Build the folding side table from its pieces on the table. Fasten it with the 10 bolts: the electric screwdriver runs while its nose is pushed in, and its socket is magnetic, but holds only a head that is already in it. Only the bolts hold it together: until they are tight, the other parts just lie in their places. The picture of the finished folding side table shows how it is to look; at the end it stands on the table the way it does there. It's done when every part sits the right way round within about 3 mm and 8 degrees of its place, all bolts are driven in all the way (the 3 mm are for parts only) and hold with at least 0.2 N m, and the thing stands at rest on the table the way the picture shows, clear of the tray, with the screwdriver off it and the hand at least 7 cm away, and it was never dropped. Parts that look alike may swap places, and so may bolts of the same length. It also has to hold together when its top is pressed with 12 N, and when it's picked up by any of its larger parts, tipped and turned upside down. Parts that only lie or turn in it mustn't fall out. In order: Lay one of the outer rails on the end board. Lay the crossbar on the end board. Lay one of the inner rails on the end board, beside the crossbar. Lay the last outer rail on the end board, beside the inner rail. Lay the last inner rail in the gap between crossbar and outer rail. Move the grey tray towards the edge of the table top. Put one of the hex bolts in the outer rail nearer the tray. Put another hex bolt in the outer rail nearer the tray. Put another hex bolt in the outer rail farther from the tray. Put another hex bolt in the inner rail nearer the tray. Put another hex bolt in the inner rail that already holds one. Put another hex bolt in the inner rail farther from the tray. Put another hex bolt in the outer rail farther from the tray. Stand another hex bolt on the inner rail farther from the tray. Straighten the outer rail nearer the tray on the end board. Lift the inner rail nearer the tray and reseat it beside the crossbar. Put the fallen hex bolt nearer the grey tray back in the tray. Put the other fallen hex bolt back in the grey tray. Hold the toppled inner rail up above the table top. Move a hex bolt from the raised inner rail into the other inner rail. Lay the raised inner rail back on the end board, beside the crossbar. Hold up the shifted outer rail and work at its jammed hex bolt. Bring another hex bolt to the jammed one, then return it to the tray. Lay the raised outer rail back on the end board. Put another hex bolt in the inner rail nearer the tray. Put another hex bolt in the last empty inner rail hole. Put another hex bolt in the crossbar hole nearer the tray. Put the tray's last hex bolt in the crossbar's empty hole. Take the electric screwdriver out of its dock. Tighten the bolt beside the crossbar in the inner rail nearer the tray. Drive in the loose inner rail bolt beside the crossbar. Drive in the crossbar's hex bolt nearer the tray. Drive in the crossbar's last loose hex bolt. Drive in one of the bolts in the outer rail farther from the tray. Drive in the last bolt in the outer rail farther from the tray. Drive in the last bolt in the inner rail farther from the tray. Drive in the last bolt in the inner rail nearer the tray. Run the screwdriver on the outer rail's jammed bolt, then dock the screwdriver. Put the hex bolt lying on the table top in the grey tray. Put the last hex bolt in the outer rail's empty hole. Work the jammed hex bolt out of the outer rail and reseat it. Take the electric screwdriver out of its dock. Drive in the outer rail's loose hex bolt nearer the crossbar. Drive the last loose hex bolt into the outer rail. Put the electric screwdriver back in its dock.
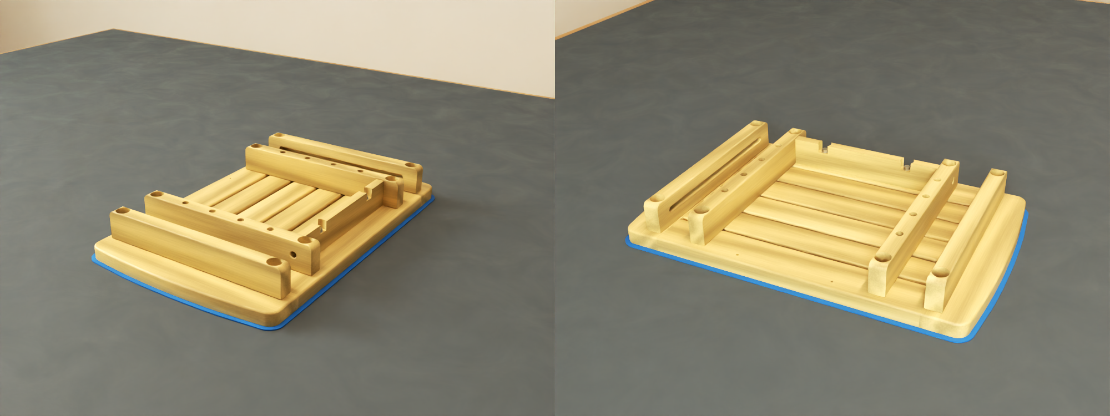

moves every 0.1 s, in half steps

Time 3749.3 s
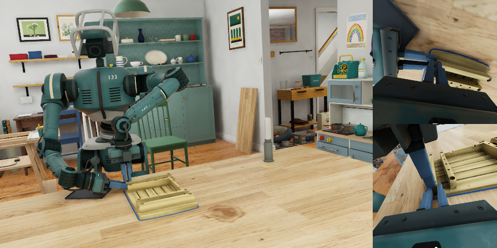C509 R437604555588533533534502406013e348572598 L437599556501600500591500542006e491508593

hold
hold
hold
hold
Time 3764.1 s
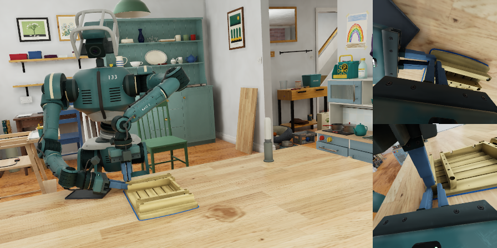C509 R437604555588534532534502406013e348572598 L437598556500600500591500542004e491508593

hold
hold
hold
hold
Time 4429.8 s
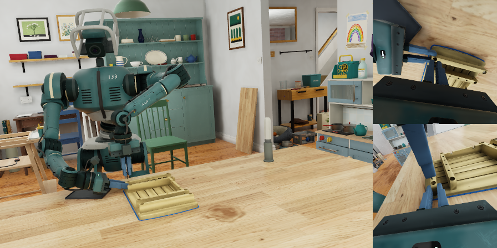C509 R437604555589533533534501406013e348572598 L438592555501600499591500542006e492505594

hold
hold
hold
hold
hold
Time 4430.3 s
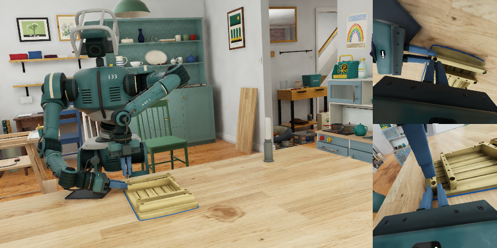C509 R437604555589533533534501406013e348572598 L438592555501600499591500542006e492505594

hold
hold
hold
hold
hold
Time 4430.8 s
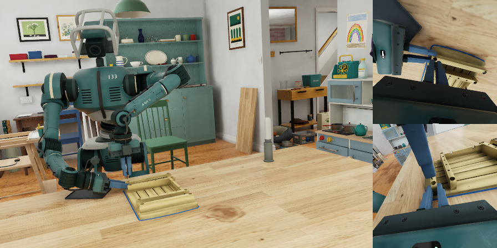C509 R437604555589533533534501406013e348572598 L438592555501600499591500542006e492505594

hold
hold
hold
hold
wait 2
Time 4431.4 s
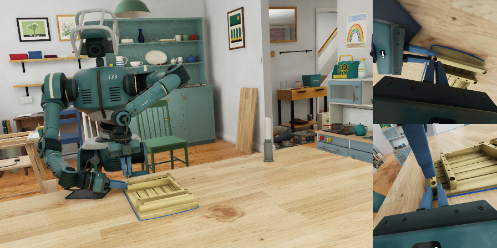C509 R437604555589533533534501406013e348572598 L438592555501600499591500542006e492505594

hold
hold
hold
hold
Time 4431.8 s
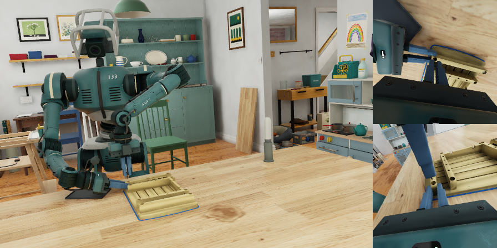C509 R437604555589533533534501406013e348572598 L438592555501600499591500542006e492505594

hold
hold
hold
hold
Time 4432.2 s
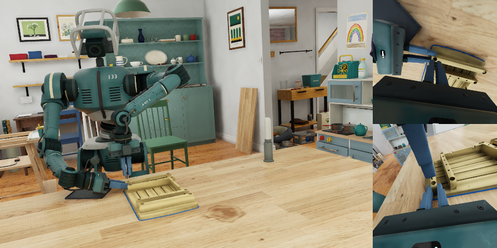C509 R437604555589533533534501406013e348572598 L438592555501600499591500542006e492505594

hold
hold
hold
hold
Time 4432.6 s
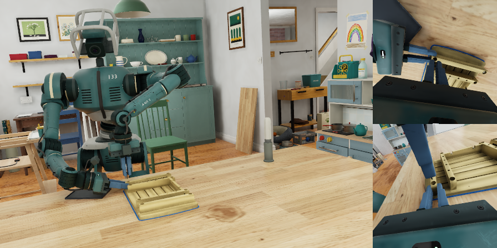C509 R437604555589533533534501406013e348572598 L438592555501600499591500542006e492505594

hold
hold
hold
hold
